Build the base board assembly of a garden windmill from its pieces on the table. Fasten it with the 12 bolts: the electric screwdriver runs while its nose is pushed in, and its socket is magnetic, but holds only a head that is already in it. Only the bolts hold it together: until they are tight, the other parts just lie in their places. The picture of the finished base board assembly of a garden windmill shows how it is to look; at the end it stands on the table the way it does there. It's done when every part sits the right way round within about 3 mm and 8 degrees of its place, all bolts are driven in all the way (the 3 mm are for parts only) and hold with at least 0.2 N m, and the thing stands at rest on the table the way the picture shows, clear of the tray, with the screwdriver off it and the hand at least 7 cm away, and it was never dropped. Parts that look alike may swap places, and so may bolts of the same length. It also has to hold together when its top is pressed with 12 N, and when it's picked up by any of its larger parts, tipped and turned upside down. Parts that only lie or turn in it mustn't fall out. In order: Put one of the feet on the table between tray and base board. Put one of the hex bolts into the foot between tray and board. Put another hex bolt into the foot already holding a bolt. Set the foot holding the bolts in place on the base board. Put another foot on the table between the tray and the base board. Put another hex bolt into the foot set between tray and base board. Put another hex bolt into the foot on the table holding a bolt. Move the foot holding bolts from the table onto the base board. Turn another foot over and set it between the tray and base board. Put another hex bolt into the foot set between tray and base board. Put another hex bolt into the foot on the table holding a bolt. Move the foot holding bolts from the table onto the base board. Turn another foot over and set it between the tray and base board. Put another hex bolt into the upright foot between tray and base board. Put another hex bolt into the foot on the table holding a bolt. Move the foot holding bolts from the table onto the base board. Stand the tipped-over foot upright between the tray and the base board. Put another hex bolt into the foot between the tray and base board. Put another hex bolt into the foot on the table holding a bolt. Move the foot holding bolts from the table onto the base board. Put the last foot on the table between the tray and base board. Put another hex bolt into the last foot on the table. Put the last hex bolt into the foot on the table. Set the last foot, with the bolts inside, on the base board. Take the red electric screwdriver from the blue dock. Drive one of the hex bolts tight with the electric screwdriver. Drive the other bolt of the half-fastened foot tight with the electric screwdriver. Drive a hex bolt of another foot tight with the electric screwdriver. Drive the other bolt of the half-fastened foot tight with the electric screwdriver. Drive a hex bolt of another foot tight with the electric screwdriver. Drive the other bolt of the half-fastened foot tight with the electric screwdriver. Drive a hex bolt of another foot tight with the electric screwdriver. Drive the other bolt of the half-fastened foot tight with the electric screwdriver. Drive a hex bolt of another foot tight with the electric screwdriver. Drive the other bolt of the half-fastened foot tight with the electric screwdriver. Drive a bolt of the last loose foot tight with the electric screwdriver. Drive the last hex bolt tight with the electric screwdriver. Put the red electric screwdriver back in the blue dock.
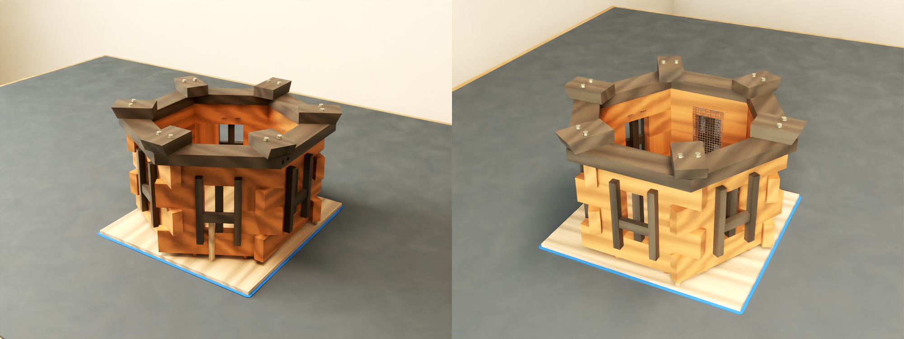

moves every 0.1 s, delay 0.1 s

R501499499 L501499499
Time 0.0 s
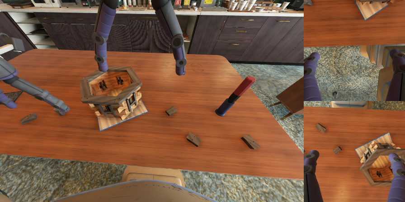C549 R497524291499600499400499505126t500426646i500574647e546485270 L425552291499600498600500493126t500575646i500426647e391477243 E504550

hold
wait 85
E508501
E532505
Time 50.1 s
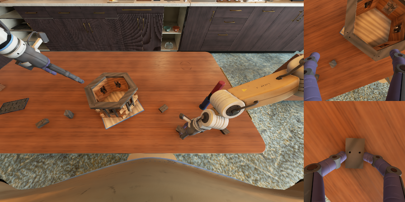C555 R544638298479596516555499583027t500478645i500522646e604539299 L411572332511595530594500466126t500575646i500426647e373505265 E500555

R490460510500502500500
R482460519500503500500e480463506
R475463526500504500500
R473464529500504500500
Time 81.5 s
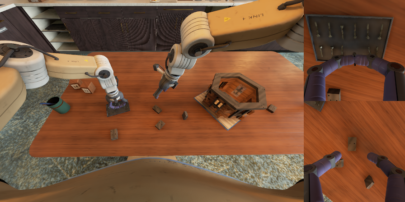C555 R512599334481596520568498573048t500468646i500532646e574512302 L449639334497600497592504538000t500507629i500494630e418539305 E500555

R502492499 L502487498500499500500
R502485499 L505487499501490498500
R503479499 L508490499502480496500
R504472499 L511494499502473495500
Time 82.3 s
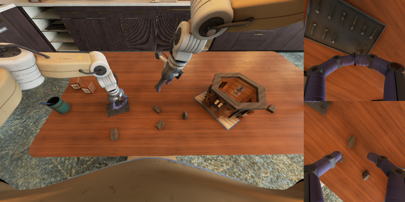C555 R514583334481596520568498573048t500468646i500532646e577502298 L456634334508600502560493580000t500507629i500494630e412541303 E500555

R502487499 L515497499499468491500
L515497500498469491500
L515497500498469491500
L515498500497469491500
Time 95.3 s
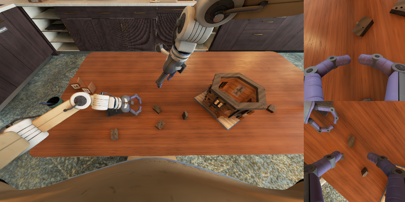C555 R515579334481596520568498573048t500468646i500532646e578501297 L482631335565569532493547412011t500514630i500487630e394582275 E500555

L467496500506520528500t500495498i500507497
L467496499505521527500t500497499i500504499
L467497498503522526500t500502502i500496503
L468497498501524526500t500502502i500495503e511463530
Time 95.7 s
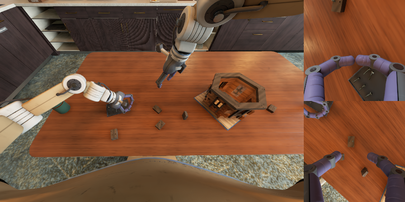C555 R515579334481596520568498573048t500468646i500532646e578501297 L468630334544587522452544424002t500511628i500492628e394570285 E500555

L468497499500525526500e514456531
L467497500498525525500i500499501e517453530
L469498500496525523500e522456527
L471500499495524522500t500499500e525462523
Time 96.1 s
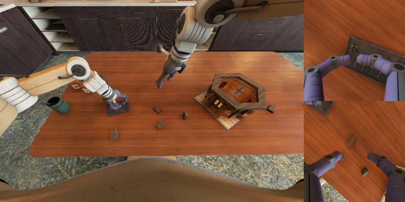C555 R515579334481596520568498573048t500468646i500532646e577500297 L454631334518598510417520448007t500512630i500488631e399552296 E500555

L476505498495521518500e526472517
L482511497496515513500e524483512
L490514497498508507500
L496514497e509502504
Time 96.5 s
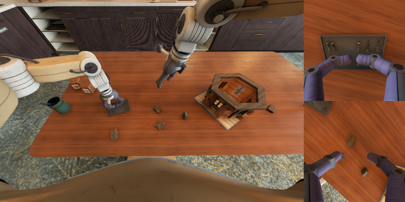C555 R515580334481596520568498573048t500468646i500532646e577501297 L445636333500600502405501468006t500511630i500488631e407546301 E500555

L499507498
hold
L501498499
hold
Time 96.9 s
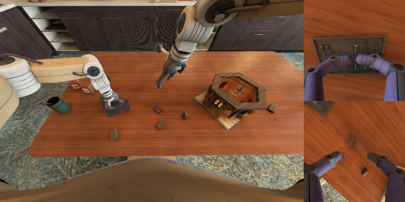C555 R515579334481596520568498573048t500468646i500532646e578500297 L445637333500600502405501468006t500511630i500488631e407545301 E500555

hold
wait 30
L500500498
L500502497500501501500
L500504497499502501500
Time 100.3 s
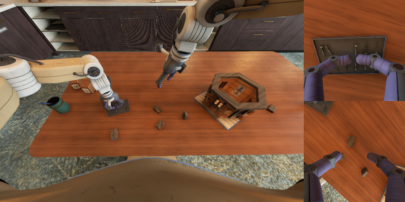C555 R515579334481596520568498573048t500468646i500532646e578500297 L445638332499600502405500469006t500511630i500488631e407546301 E500555

L500505497500502501500
L500505497500502501500
L500504497
L500504498500501500500
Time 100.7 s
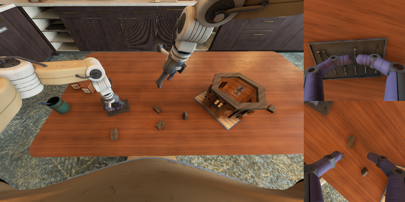C555 R515579334481596520568498573048t500468646i500532646e577500297 L445641332498600502404499471006t500511630i500488631e408547301 E500555

L500505498500501500500
L500505497500501501500
L500504497500501501500
L500504498
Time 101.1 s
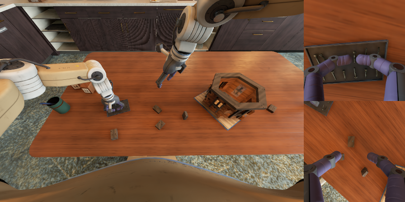C555 R515579334481596520568498573048t500468646i500532646e577500297 L445643331498600501404498472006t500511630i500488631e409548301 E500555

L500504499500501500500
L500504499
L500504499
L500503498
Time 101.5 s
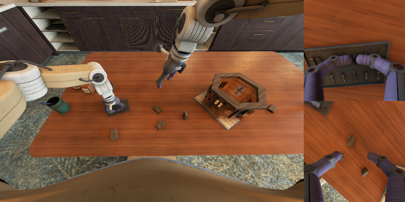C555 R515579334481596520568498573048t500468646i500532646e577500297 L444645331498600501404498473006t500511630i500489630e410550301 E500555

L500498499
Li500500501
hold
hold
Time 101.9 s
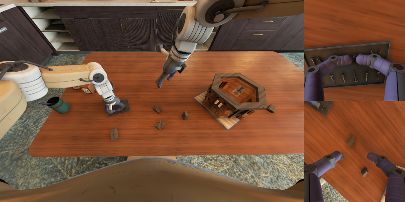C555 R515579334481596520568498573048t500468646i500532646e577500297 L444645331498600501404498473006t500511630i500489631e410550301 E500555

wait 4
L501499498t500495500i500505500
hold
Lt500496500i500505500
Lt500501500i500501500
Lt500499498i500503497
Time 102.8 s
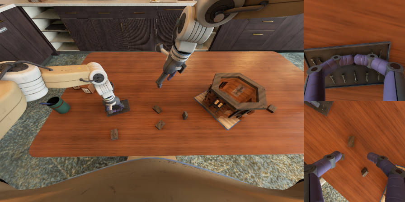C555 R515579334481596520568498573048t500468646i500532646e577500297 L445645331498600501404498473000t500507630i500493631e409550301 E500555

Lt500498498i500504497
Lt500497498i500504498
Li500504498
Li500505498
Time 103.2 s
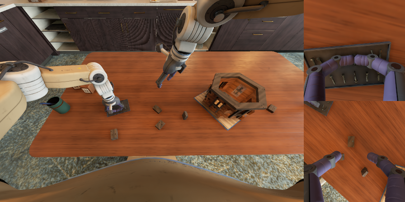C555 R515579334481596520568498573048t500468646i500532646e577500297 L445645331498600501404498473000t500507629i500494630e410550301 E500555

Lt500496498i500506497
hold
Li500506497
L500500499
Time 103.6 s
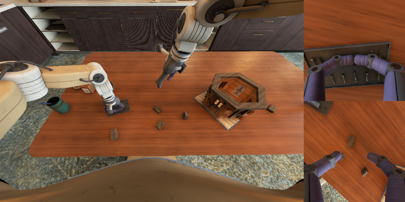C555 R515579334481596520568498573048t500468646i500532646e577500297 L445645331498600501404498473000t500507629i500494630e410550301 E500555

hold
hold
hold
hold
Le498518495
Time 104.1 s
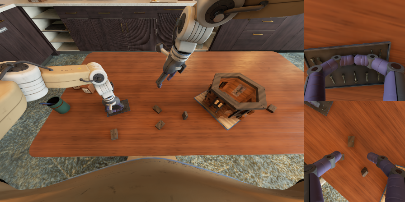C555 R515579334481596520568498573048t500468646i500532646e577500297 L444645331498600501404498473000t500507629i500494630e410550301 E500555

L500499498
L499495498
L500488499e501488503
L500483500i500507496e500481504
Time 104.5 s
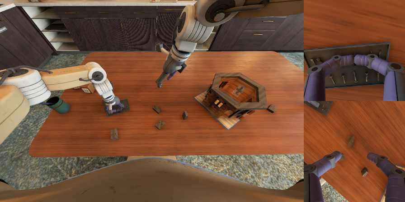C555 R515579334481596520568498573048t500468646i500532646e578500297 L445644331498600501404498473000t500507629i500494630e408552300 E500555

L500482499
L500488499e501488502
hold
L501498499
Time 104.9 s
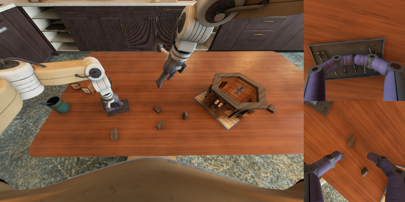C555 R515579334481596520568498573048t500468646i500532646e577500297 L444639331498600502404498473000t500507629i500494630e408547301 E500555

hold
hold
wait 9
L501496499
L501493498
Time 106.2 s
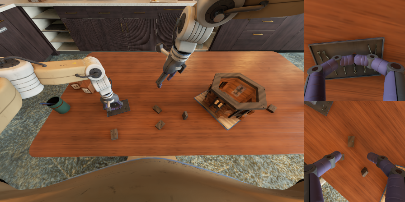C555 R515579334481596520568498573048t500468646i500532646e577500297 L444639331498600501404498473000t500507629i500494630e408547301 E500555

L503490498501499499500e501490502
L505488499501496498500
L510487500502492496500
L516491499502488493500
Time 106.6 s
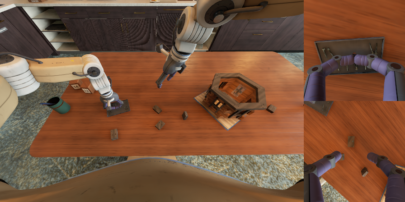C555 R515580334481596520568498573048t500468646i500532646e577501297 L447635332501600503405502468000t500507629i500494630e407544301 E500555

L520495499503485491500
L521497499503483490500
L522497500502484489500
L523497500502484489500
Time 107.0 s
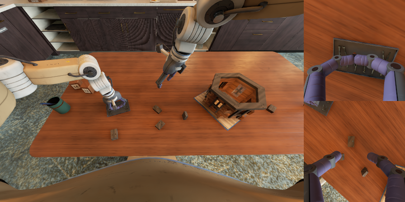C555 R515580334481596520568498573048t500468646i500532646e578501297 L455634332513599508416515448000t500507629i500494630e403547299 E500555

L522498500501483489500i500505497
L522497499501484489500t500498499i500504498
L521496500501484489500
L522497499500484488500
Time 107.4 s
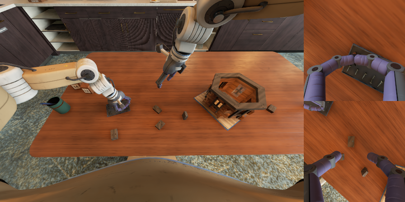C555 R515580334481596520568498573048t500468646i500532646e578501297 L465633333527595515437529428000t500507629i500494630e401551297 E500555

L522498499499485488500t500497499i500505497
L523498499499485488500
L523497500498485487500t500496498i500506496
L522497500498485487500i500507495
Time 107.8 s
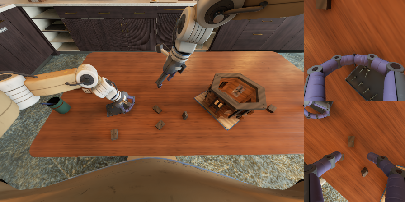C555 R515580334481596520568498573048t500468646i500532646e577501297 L474633333538591519456535417000t500507630i500494630e400557295 E500555

L522497500498485487500
L523496500497486487500
L523496500496487487500
L523497500496486486500
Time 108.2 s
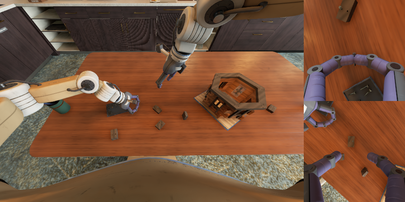C555 R515580334481596520568498573048t500468646i500532646e577501297 L484632334551583524484536408000t500507630i500494630e400563293 E500555

L522498500496486486500
L521499500495487486500e502515494
L522499500495488486500
L522499499495488486500
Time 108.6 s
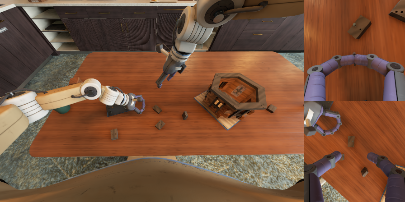C555 R515579334481596520568498573048t500468646i500532646e577500297 L492631334560575528506531405000t500507630i500494630e400569290 E500555

L522497500494489486500
L523498500494489485500
L523498500493489485500
L522497499493490485500
